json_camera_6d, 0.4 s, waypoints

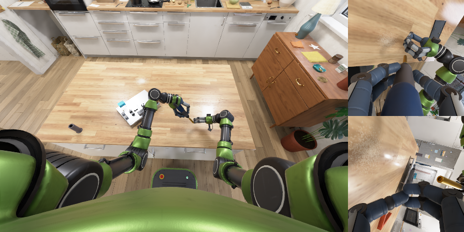R 148 41 887, -97 9 21, -23 -18 -96, 0, tips 0 -5 128, 12 4 129, -12 3 130. L 75 -19 767, 58 58 58, 81 -47 -35, 19, tips 0 18 145, 12 -18 146, -12 -20 146. Base. Camera 876, 0 -50 -87
{"right": {"position": [0.148, 0.041, 0.887], "rotation": [0.051, 0.979, -0.197, -0.226, -0.181, -0.957], "gripper": 0.000, "thumb": [0.000, -0.005, 0.128], "index": [0.012, 0.004, 0.129], "middle": [-0.012, 0.003, 0.130]}, "left": {"position": [0.075, -0.019, 0.767], "rotation": [-0.064, -0.672, 0.738, 0.812, -0.465, -0.353], "gripper": 0.019, "thumb": [0.000, 0.018, 0.145], "index": [0.012, -0.018, 0.146], "middle": [-0.012, -0.020, 0.146]}, "base": [0.000, 0.000, 0.000]}

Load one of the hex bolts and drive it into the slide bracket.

{"right": {"position": [0.148, 0.040, 0.888], "rotation": [0.049, 0.979, -0.198, -0.228, -0.182, -0.956], "gripper": 0.000, "thumb": [0.000, -0.003, 0.127], "index": [0.012, 0.002, 0.128], "middle": [-0.012, 0.001, 0.128]}, "left": {"position": [0.077, -0.048, 0.793], "rotation": [0.036, -0.676, 0.736, 0.850, -0.367, -0.378], "gripper": 0.004, "thumb": [0.000, -0.009, 0.133], "index": [0.012, 0.005, 0.135], "middle": [-0.012, 0.006, 0.135]}, "base": [0.000, 0.000, 0.000]}
